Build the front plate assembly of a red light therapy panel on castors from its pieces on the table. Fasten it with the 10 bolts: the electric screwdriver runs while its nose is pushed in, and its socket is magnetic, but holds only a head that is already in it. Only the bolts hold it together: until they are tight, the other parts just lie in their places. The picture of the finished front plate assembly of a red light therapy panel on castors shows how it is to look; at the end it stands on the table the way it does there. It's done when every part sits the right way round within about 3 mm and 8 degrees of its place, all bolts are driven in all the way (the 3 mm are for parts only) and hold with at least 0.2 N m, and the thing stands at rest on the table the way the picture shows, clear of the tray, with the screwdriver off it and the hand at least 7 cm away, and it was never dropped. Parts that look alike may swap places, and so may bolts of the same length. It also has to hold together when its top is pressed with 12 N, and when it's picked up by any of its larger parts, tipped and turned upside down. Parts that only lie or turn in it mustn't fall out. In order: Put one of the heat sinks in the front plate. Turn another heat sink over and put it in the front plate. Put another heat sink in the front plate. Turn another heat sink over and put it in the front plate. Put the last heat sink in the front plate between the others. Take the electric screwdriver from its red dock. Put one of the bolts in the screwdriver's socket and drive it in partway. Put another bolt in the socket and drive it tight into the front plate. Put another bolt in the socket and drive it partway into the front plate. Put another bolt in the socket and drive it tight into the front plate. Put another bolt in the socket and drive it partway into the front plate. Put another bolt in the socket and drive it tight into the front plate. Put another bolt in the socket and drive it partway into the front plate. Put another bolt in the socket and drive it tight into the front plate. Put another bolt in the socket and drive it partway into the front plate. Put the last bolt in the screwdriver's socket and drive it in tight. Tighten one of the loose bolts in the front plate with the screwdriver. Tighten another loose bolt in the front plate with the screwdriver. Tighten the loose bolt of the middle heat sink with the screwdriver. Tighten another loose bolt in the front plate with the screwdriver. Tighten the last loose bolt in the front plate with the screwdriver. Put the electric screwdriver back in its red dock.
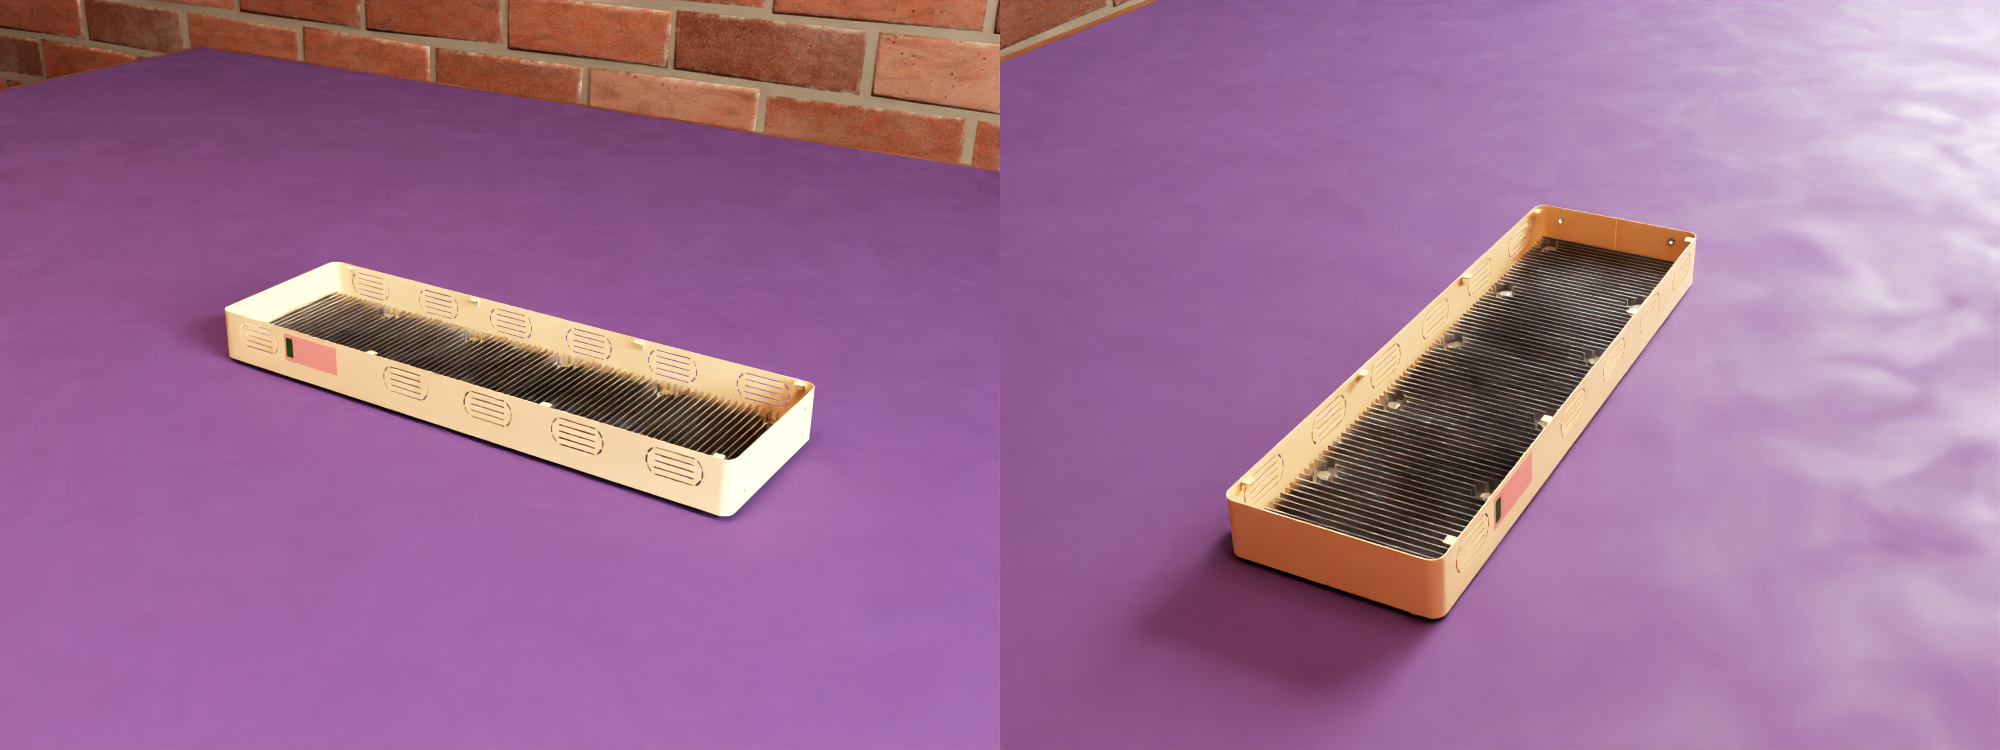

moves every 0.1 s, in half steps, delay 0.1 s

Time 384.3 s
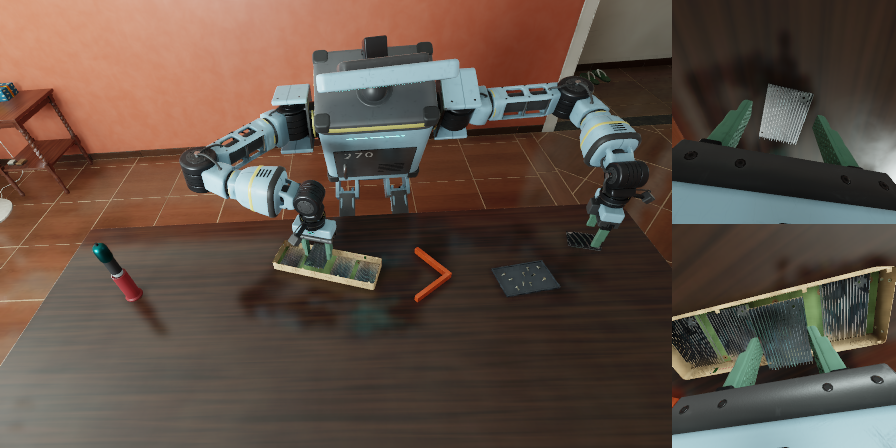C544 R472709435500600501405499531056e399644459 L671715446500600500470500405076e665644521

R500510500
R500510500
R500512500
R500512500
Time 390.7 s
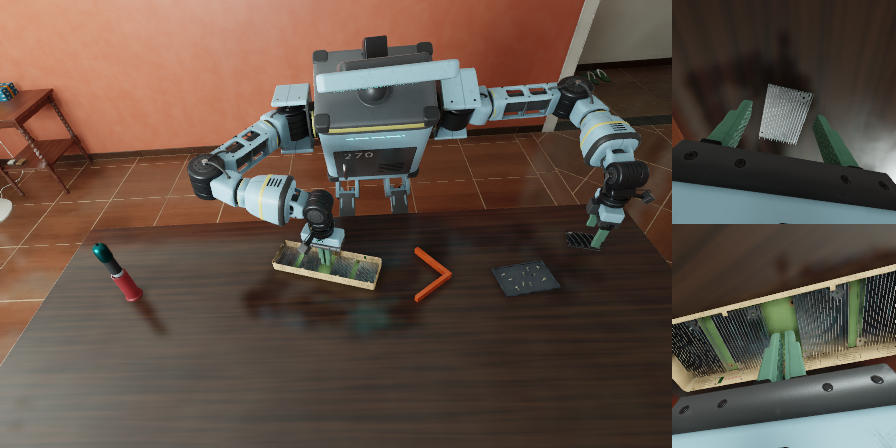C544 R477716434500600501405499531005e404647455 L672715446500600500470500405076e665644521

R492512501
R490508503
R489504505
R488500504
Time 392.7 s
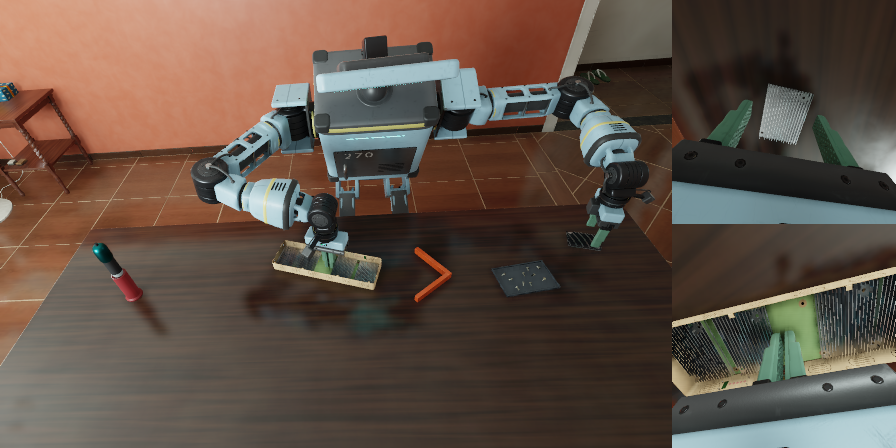C544 R480718433500600501405499531005e407649453 L671715446500600500470500405076e665644521

R508500496
R506500499
R503500500
R500500500
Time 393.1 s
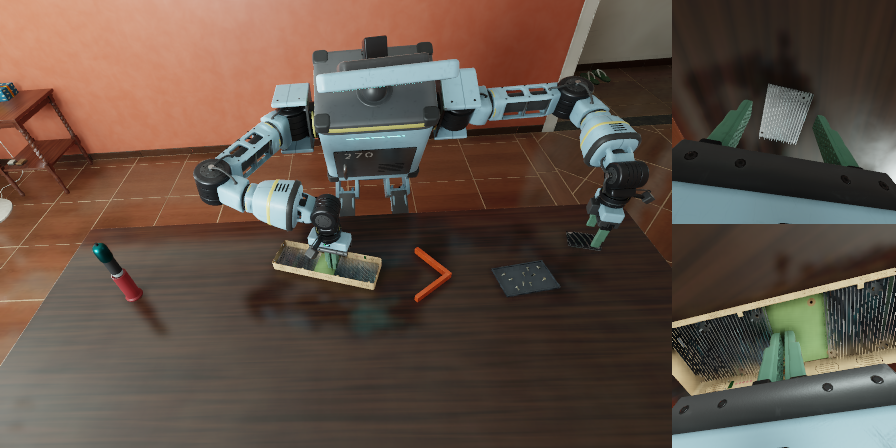C544 R481719432500600501405499531005e408650452 L671715446500600500470500405076e665644521

R494498501
R488498504
R483498507
R480496508
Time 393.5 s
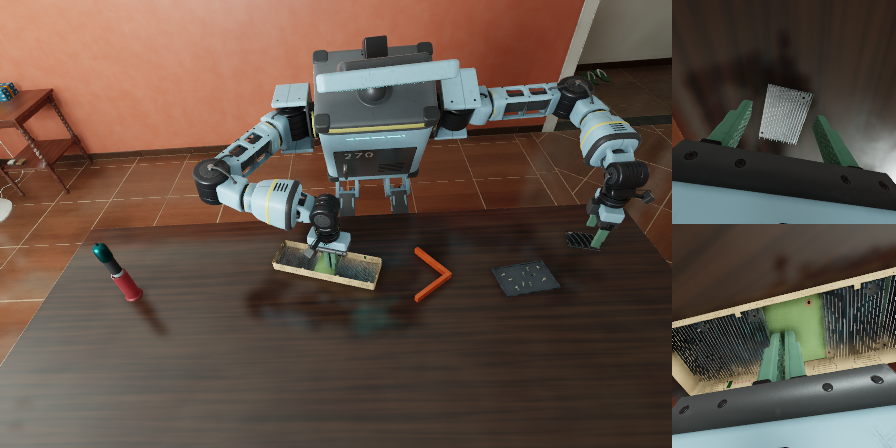C544 R480718432500600501405499531005e407650453 L672715446500600500470500405076e665644521

R484496506
R490498503
hold
R498500499
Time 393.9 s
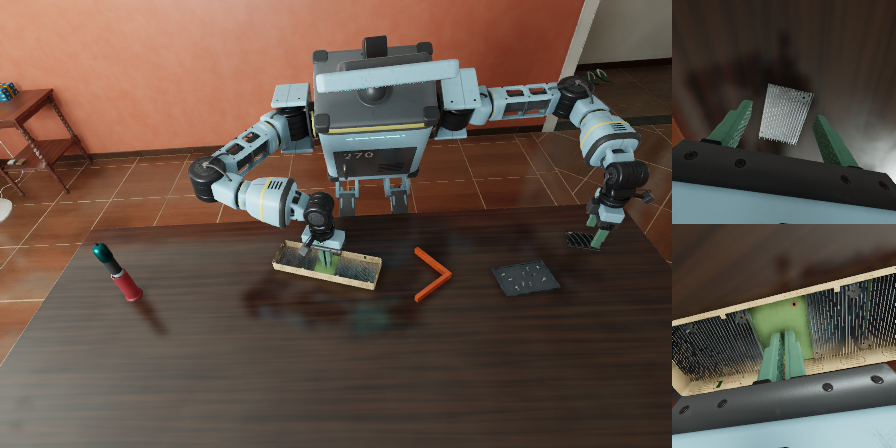C544 R477718434500600501405500531005e404649455 L671715446500600500470500405076e665644521

hold
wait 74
L497500500500500500492
L489502502
L483506503
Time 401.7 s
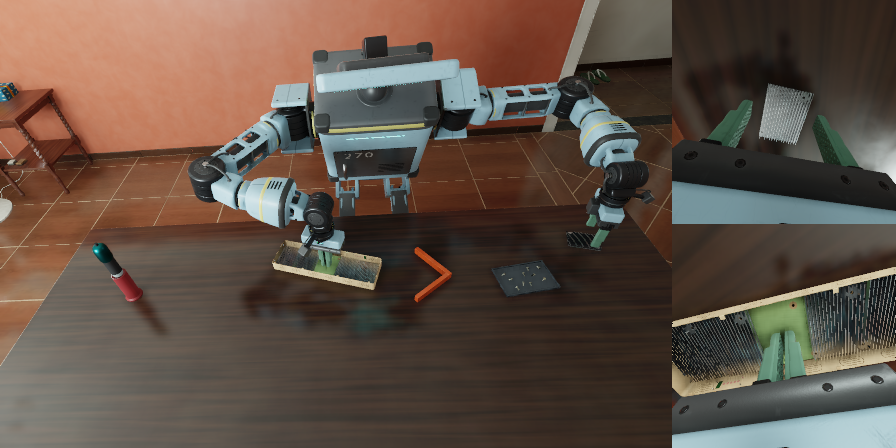C544 R477718434500600501405499531005e404649455 L671715446500600500470500405072e665644521

L480512503
L484516501
L492518501
L497516500
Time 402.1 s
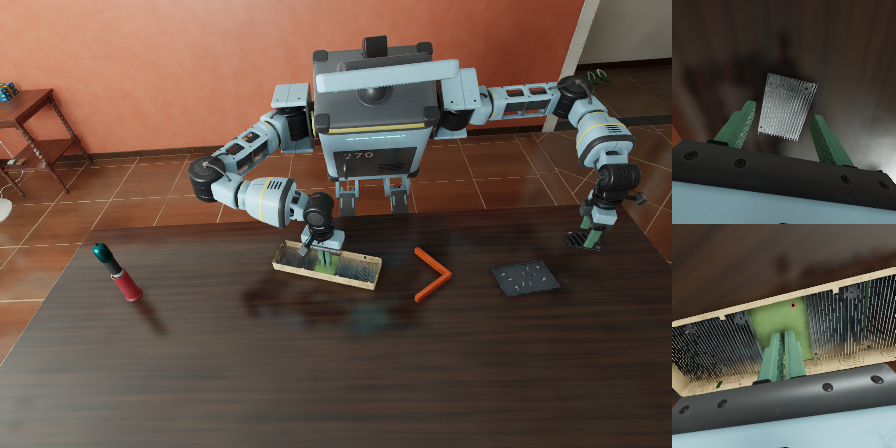C544 R477718434500600501405499531005e404649455 L668717446500600500470500405068e664644521

L500512500
hold
L500502500
L500500500500500500477
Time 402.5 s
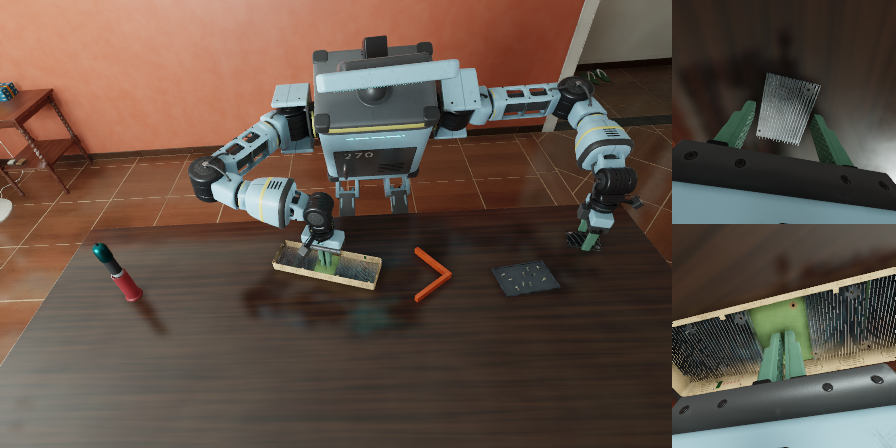C544 R477718434500600501405499531005e404649455 L667720446500600500470500405068e665645521

hold
hold
hold
hold
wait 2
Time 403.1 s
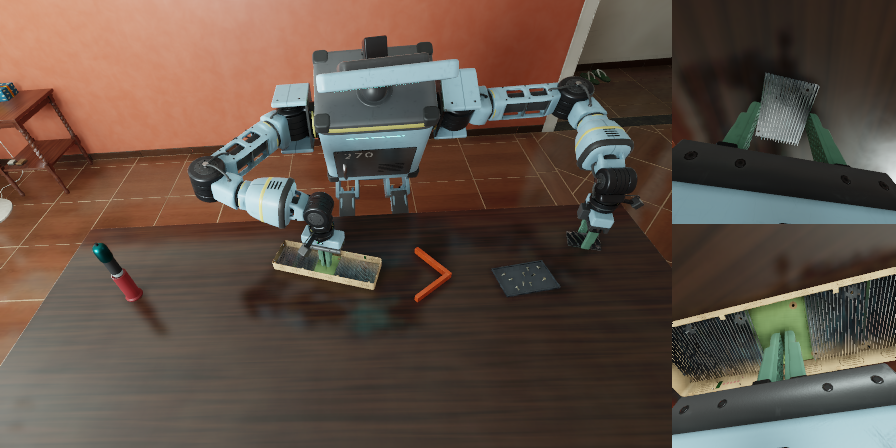C544 R477718434500600501405499531005e404649455 L667720446500600500470500405057e665645521

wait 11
R500498500 L500496500
R500496500 L500488500
R500494500 L498476499
R500492500 L498464499
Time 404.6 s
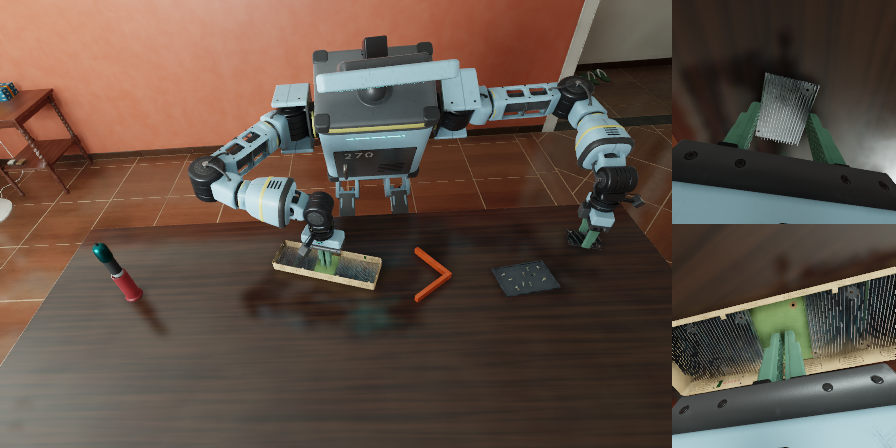C544 R477717434500600501405499531005e404649455 L667718446500600500470500405056e665644521

R500488500 L488460496500506500500
R500486500e500486500 L473462490500514500500
R498488499 L452470481500524500500
R500488500 L436478469500532500500
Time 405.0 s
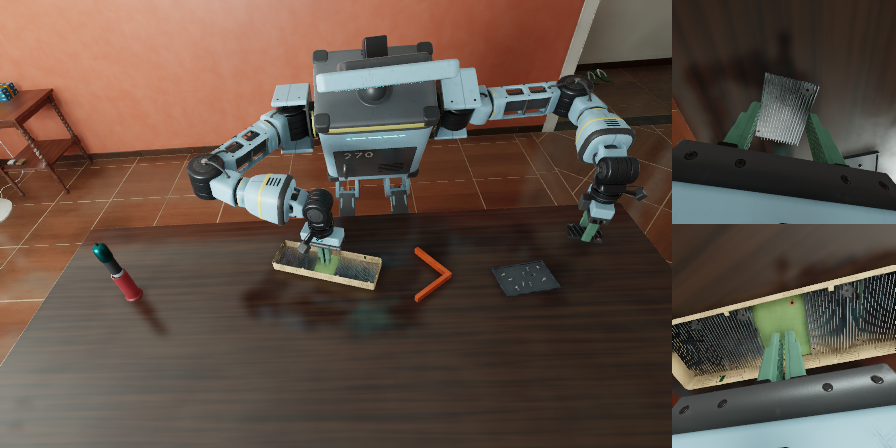C544 R477714433500600501405499531005e404647455 L663709445500600500463500407056e664643522

R500488500 L421486463502538501500
R500486500 L412490462502542501500
R500486500 L406492460500544500500
R500486500 L406494460500544500500
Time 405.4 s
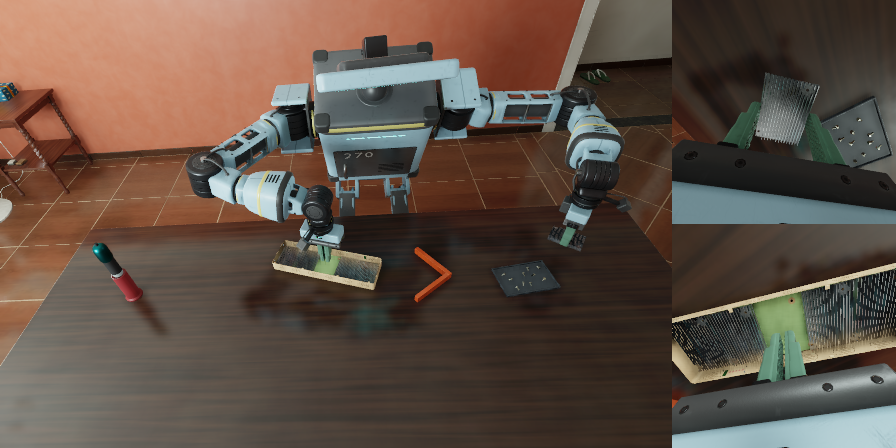C544 R477712434500600501405499531005e404646456 L645706437500600500437500422056e664647513

R500488500 L406494460500544500500
R500488500 L406492460500544500500e483522427
R500486500 L407492459499544502500
R500486500 L407490459499544502500
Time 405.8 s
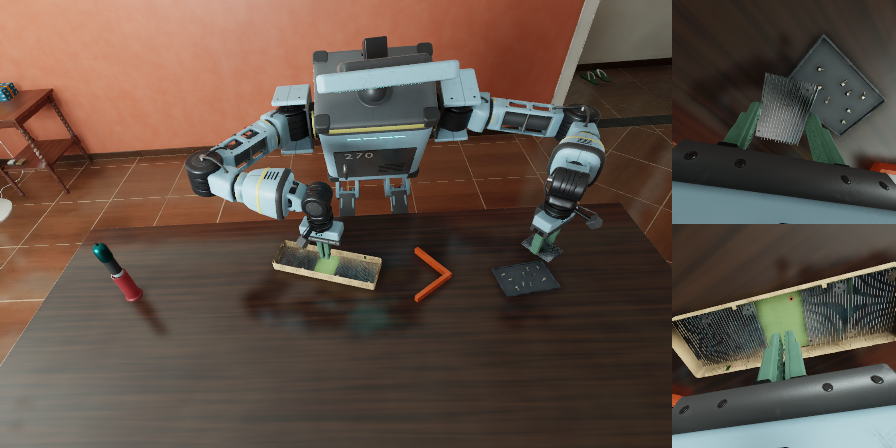C544 R477709434500600501405499531005e404645456 L624705428500600500415500448056e661653498

R500486500 L411492464500544500500
R500488500 L411494466500544500500
R500488500 L411494464499544502500
R500486500e502486501 L410490461500544500500
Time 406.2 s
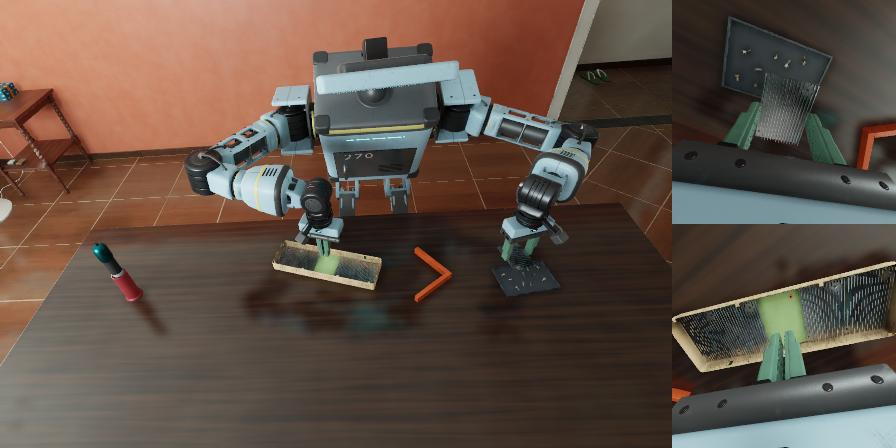C544 R477706434500600501405499531005e403644456 L604703420500600500402500480056e654657481

R500486500 L409490463500544500500
R500486500 L408492464500544500500
R500486500 L417496466500540500500
R498482499 L428494466499534502500
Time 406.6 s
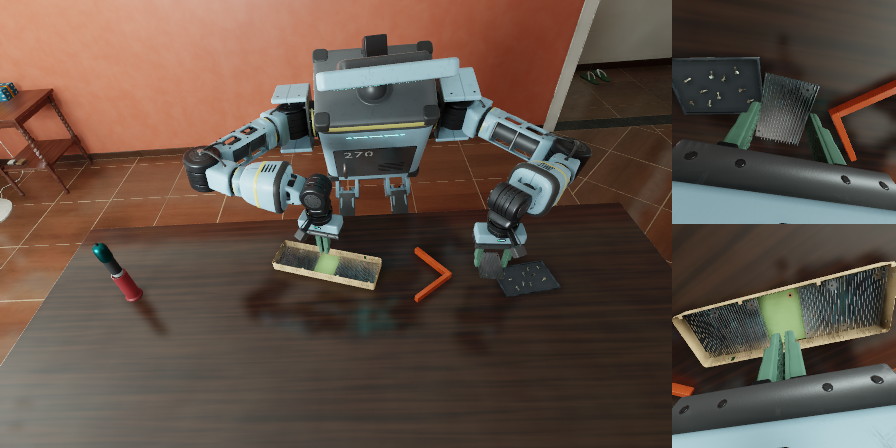C544 R477703434500600501405499531005e403641456 L584701412500600500401500513056e642659465

R500486500 L447498477499526502500
R500492500 L468498487497516500500
R500496500 L485498494498508499500
hold
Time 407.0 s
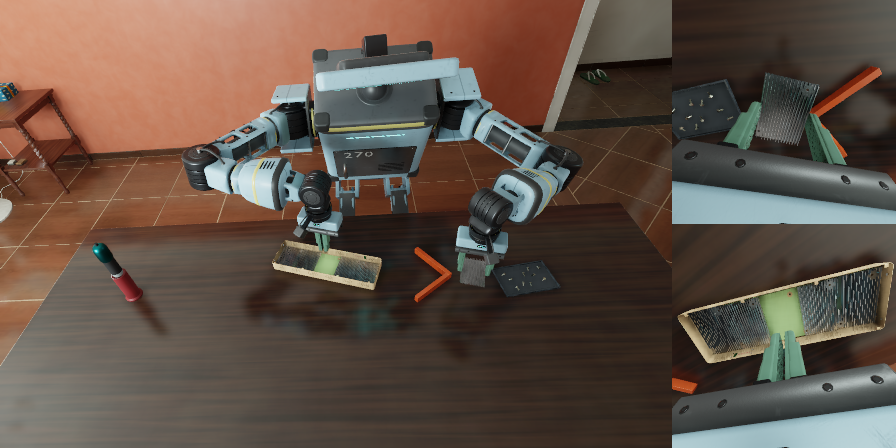C544 R477700434500600501405499531005e403640456 L574701407500600499405500530056e633659456

hold
hold
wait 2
B500498500
B499495500
